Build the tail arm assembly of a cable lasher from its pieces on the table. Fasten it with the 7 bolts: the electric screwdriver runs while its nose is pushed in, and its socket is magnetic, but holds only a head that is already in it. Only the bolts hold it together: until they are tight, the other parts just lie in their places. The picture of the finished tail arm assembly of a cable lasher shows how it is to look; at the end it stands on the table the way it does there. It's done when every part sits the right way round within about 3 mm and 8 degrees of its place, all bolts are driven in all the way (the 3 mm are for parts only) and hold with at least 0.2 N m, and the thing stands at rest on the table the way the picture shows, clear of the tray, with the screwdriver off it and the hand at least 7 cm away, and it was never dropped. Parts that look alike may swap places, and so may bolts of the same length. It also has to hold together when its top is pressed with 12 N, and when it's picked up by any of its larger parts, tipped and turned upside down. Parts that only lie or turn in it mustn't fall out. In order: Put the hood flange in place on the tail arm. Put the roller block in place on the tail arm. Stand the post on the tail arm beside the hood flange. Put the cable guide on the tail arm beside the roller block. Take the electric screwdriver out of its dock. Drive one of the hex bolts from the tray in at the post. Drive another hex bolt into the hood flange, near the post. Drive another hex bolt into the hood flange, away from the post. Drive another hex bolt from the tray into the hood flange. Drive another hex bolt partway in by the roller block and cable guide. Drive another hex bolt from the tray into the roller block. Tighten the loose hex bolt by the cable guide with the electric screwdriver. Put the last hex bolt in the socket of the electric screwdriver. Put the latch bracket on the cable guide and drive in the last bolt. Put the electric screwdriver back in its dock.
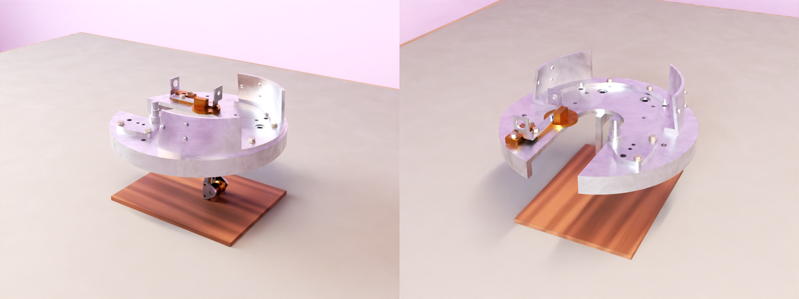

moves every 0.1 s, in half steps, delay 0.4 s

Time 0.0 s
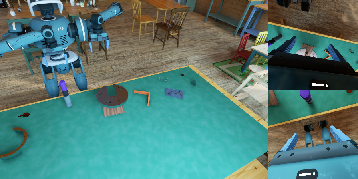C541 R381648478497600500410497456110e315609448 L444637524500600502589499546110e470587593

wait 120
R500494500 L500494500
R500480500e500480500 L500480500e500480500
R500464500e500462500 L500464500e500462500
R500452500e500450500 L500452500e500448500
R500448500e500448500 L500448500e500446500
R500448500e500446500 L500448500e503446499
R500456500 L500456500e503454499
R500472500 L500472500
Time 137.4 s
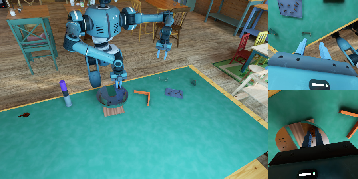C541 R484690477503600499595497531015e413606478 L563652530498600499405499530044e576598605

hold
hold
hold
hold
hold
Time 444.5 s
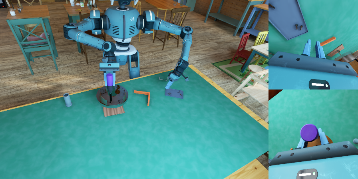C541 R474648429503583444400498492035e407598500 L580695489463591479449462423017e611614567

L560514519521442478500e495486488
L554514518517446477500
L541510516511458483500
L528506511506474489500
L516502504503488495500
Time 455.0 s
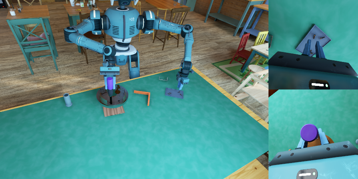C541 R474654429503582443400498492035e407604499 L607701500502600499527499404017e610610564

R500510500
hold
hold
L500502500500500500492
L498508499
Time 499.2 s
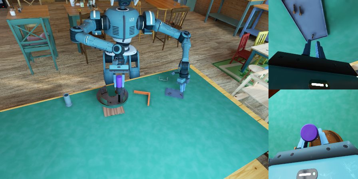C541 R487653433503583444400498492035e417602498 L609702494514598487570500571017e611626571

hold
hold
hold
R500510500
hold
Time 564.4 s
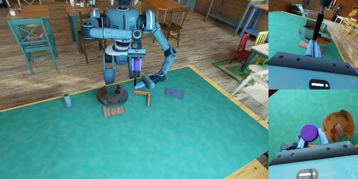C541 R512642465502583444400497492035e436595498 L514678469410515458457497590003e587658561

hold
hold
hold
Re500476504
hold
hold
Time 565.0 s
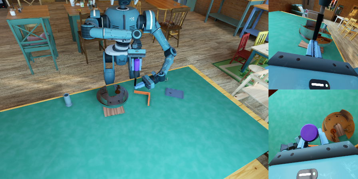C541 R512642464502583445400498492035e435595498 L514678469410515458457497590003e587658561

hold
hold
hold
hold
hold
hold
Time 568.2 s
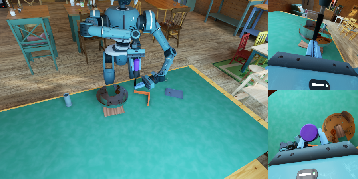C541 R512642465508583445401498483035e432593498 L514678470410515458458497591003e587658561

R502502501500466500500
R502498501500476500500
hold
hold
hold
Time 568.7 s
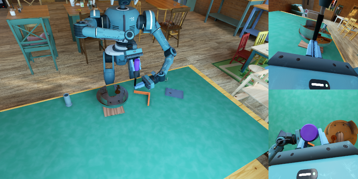C541 R514643465525583450412498452035e423595498 L514677469410515459458497591003e587658561

hold
hold
hold
hold
hold
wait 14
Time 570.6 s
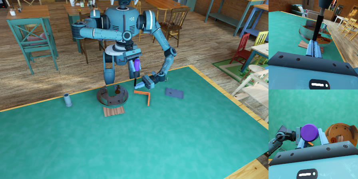C541 R514643465531583453418498443035e421595498 L514677469410515458458497591003e587658561

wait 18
L500500500500500500514
L500500500500500500506
hold
hold
R501494503
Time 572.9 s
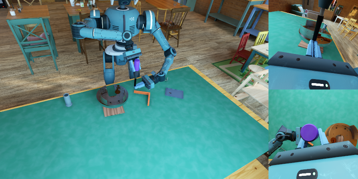C541 R514643465531583453418498443035e421595498 L514677469410515458458497591003e587658561

R502488501
R496478503500502500500 L502500501
R488470505500506500500 L505500503
R470468513500514500500 L517498507
R447470521502524501500 L534496517503500499500
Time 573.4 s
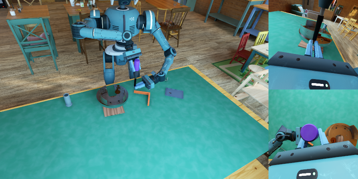C541 R514643465530583453418498443035e421595498 L514678469410515458458497591007e587658561

R428478527502534501500 L550500525513498498510
R417488530502538501500 L559504530527494497500
R415498531500540500500 L563514527542490494500
R414506528497540501500 L561522522556486490500
R425518525497536501500 L557528520563480489500
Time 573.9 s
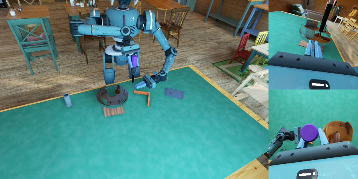C541 R508636467525583450413498451035e418591499 L518677471410515458458497590007e589658563

R443534521500528500500 L560528519566476488500
R465546515500518500500 L562528520566472488500e532434495
R485550507 L565528522562468486500
R496540503 L564528524561464485500
R501524503 L563528523559460484500
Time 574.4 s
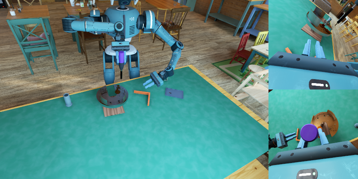C541 R486636475507583444401498484035e406589502 L533681477417538460447465577017e602645568

R502510501 L561526522555458482500
L561524522552456480500
L562522520550452480500
L564522521546448478500
L565524522542446477500
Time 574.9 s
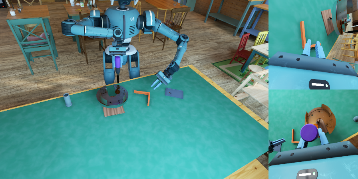C541 R481647477503583444400498492035e405594501 L549688482434568467425441529017e608630567

L563524523539446475500
L565522522535444474500
L565520522532442472500
L563520523529444472500
L560518524524446472500
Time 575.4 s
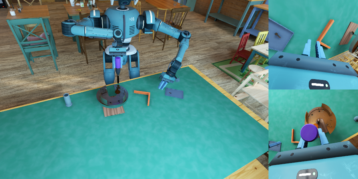C541 R481648476503583444400498491035e405594501 L566695487461590478416456469017e610623566

L548514520515456476500
R499498502 L533508511510472482500e496492491
L518504505506484489500
hold
hold
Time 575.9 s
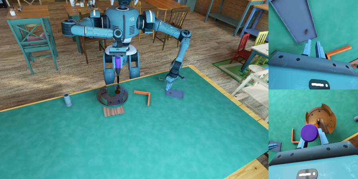C541 R482648476503583444400498491035e405594501 L583701493492599494438490423017e609620563

hold
hold
hold
hold
hold
hold
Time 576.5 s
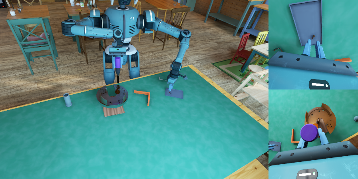C541 R481648477503583444400498491035e405594501 L588702495501600498449499414017e608619562

hold
hold
hold
hold
hold
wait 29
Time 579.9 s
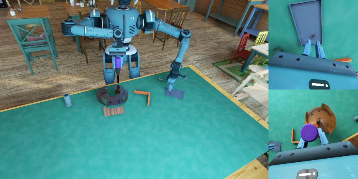C541 R481648477503583444400498491035e405594501 L587702495501600498449499414017e608619562

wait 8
R501500498
R501504498
R500508500
R500506500
R500504500
R500504500
R501506503
R501506503
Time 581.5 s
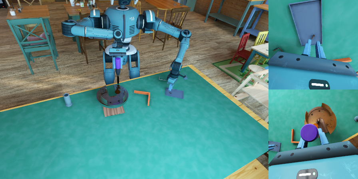C541 R481649476503583444400498491035e405594501 L587702495501600498449499414017e608619562

R499504502
R500502500
R500504500
R500504500
R500504500
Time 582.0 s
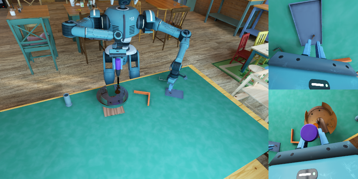C541 R482651476503583444400498491035e405595501 L587702495501600498449499414017e608619562

R500504500
R499504502
hold
hold
hold
R498502499
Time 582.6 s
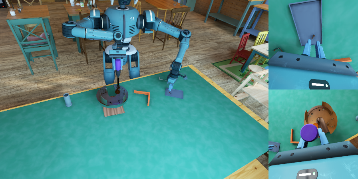C541 R482652476503583444400498491035e406596501 L587702495501600498449499414017e608619562

hold
hold
R500502500
hold
R500500500
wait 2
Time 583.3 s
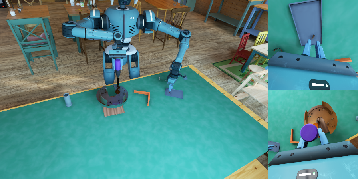C541 R482652476503582443400498491035e405596501 L587702495501600498449499414017e608619562

hold
hold
hold
hold
Re497534496
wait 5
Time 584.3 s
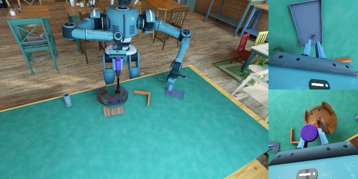C541 R482652476503582444400498491035e405598500 L588702495501600498449499414017e608619562

hold
hold
R500504500
R500506500
hold
R500506500
hold
R500508500
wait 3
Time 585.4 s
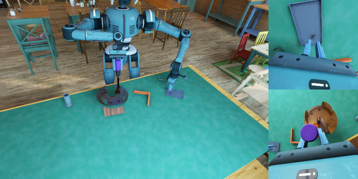C541 R482652476503582443400498491035e405600500 L587702495501600498449499414017e608619562

hold
hold
hold
hold
hold
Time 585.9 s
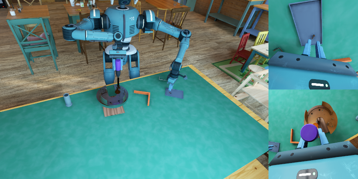C541 R482652476503582443400498491035e405601500 L587702495501600498449499414017e608619562

R498508499
hold
hold
hold
R500508500
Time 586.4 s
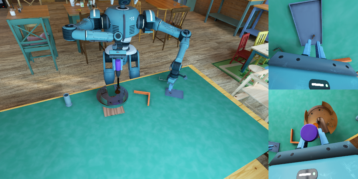C541 R482652476503582443400498491035e405601500 L587702495501600498449499414017e608619562

hold
hold
hold
hold
R500508500
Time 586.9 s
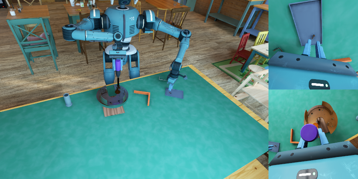C541 R482653476503582443400498491035e405601500 L587702495501600498449499414017e608619562

hold
hold
R498508499
hold
hold
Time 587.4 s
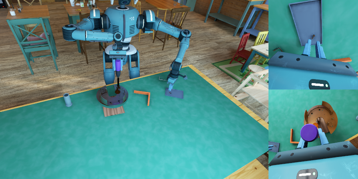C541 R482653476503582443400498491035e405601500 L587702495501600498449499414017e608619562

hold
R500508500
hold
hold
hold
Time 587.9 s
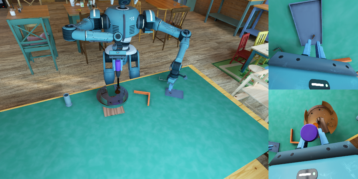C541 R482653476503582443400498491035e405601500 L587702495501600498449499414017e608619562

hold
R498508499
hold
hold
hold
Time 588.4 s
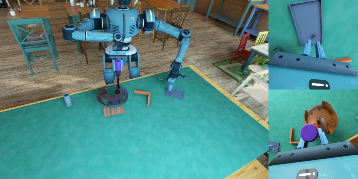C541 R482653476503582443400498491035e405601500 L587702495501600498449499414017e608619562

R500508500 L500504500500502500492
L499508502500506500500
L499516502500510500500
L501526503500516500500
L501532503500518500500
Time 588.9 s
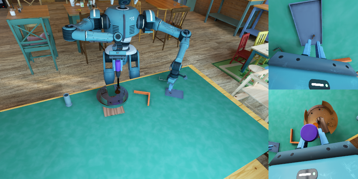C541 R482654476503582443400498491035e405601500 L587702495501600498449498414017e608619562

L504532502500516500500
R498508499 L502528501500510500500
L500522500
L498516499
L500510500
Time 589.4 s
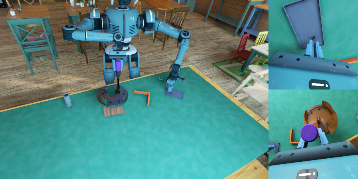C541 R482654476503582443400498491035e405601500 L587708495501600497439498421009e608621561

L501506498
R500508500
hold
hold
hold
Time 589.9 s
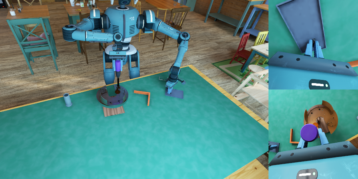C541 R482654476503582443400498491035e405601500 L587712496501600497436498423009e607624560

hold
hold
hold
hold
L501502498500500500492
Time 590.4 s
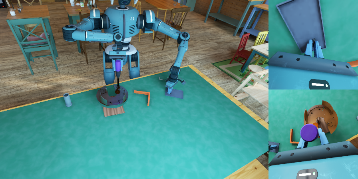C541 R482654477503582443400498491035e405601500 L587712496501600498437498423009e606624560

hold
hold
hold
hold
hold
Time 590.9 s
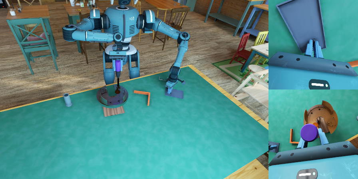C541 R482654477503582443400498491035e405601500 L587712496501600498437498423004e606624560

hold
hold
hold
hold
hold
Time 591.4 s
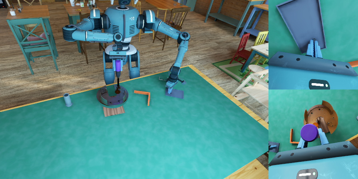C541 R482654477503582443400498491035e405601500 L587712496501600498436499423003e606624560

hold
hold
hold
hold
L500500500
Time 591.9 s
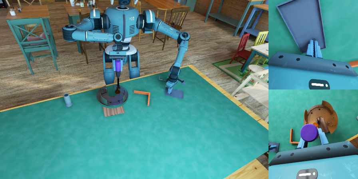C541 R482654477503582443400498491035e405601500 L587712496501600498436499423003e606624560

L501494498
L497484496499502502500
L491470495498506504500
L482464492495514509500
L466462488491528516500
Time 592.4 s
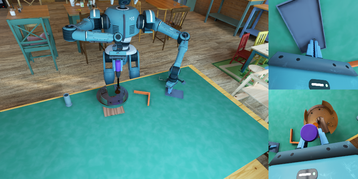C541 R482654476503582443400498491035e405601500 L587712496501600498436498423003e606624560

L451466485485540524500
L441470479480548528500
L436476476475550529500
L434476475470550529500
L436478476467550527500
